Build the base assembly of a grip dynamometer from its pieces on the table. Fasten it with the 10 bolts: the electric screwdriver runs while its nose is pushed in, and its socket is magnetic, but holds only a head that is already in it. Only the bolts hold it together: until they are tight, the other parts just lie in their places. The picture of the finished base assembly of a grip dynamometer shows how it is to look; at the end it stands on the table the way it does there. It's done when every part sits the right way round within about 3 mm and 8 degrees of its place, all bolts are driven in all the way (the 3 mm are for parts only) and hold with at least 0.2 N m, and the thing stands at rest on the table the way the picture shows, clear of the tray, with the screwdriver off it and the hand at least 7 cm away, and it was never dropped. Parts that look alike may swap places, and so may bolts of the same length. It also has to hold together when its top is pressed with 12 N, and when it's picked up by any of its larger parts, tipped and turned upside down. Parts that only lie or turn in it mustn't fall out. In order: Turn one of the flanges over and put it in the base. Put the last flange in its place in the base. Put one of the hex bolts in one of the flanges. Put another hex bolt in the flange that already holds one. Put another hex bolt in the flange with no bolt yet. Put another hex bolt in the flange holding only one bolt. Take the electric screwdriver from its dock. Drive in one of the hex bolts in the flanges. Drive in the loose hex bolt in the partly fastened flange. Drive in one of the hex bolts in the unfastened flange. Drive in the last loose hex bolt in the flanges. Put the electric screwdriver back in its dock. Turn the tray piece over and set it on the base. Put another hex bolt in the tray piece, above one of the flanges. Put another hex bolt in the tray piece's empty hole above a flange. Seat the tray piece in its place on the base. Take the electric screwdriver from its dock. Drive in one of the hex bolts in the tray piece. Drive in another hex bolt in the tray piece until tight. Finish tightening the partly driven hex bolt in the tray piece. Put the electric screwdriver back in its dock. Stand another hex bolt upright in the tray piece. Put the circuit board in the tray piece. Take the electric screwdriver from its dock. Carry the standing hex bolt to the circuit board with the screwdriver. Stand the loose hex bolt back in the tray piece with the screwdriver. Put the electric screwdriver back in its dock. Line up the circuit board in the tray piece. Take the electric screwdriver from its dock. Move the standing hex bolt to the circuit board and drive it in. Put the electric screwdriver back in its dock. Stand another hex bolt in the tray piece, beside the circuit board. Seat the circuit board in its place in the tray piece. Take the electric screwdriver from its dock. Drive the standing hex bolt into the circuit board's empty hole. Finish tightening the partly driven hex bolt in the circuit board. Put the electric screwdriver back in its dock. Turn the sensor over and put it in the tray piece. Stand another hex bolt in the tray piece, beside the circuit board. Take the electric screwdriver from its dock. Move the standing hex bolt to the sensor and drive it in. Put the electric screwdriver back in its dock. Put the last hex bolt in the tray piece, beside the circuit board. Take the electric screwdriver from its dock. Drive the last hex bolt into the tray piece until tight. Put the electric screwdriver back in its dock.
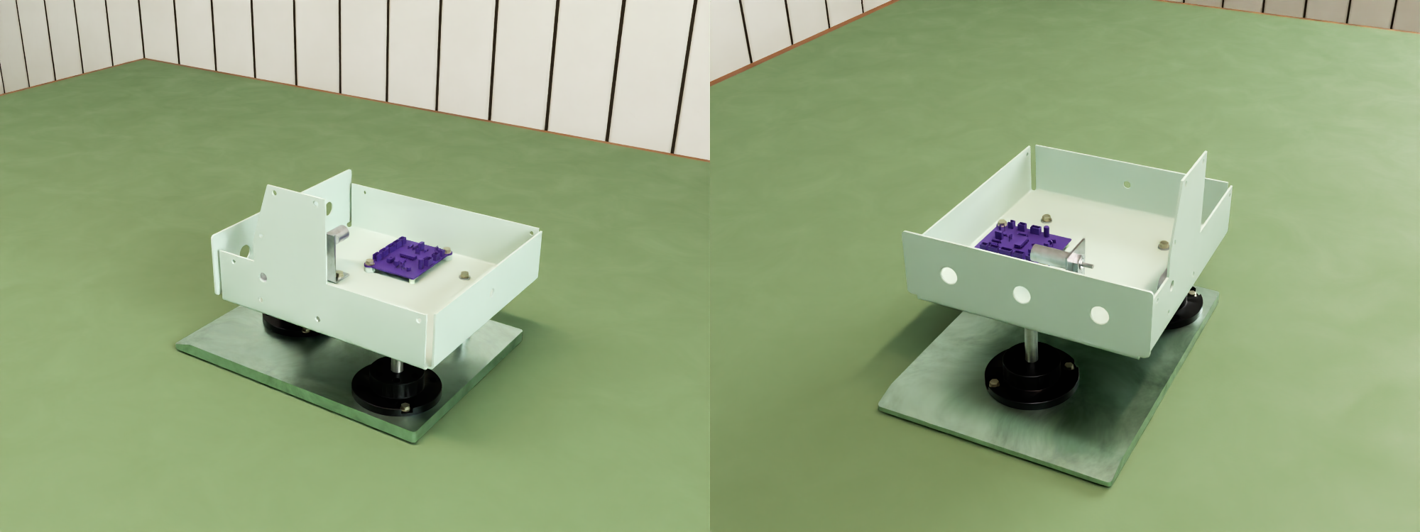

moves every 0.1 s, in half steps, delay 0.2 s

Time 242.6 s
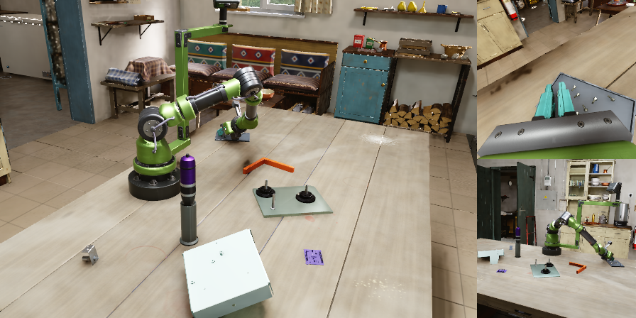C524 R487648641451551571582499558012e510570541

hold
R501500502498502501488
hold
R500500500500500500500
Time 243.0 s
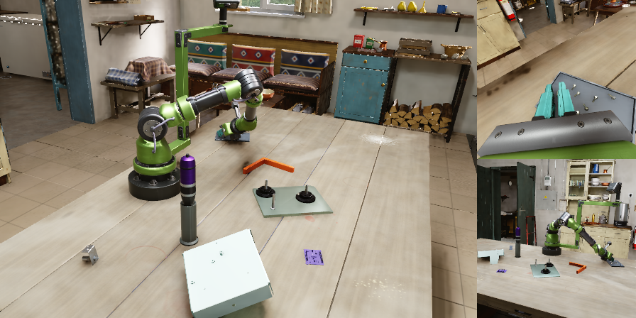C524 R487649641451550571582499557012e511570540

hold
hold
hold
hold
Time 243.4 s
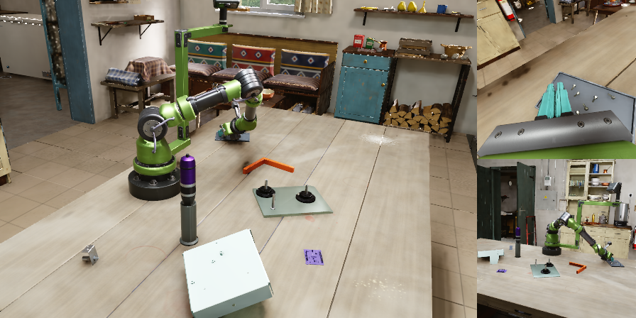C524 R487649641452551571583499556006e511570540

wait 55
R502492499
R504474498
R512456488493504505500
R532450469483510512500
R553452451472518516500
R565454439467522519500
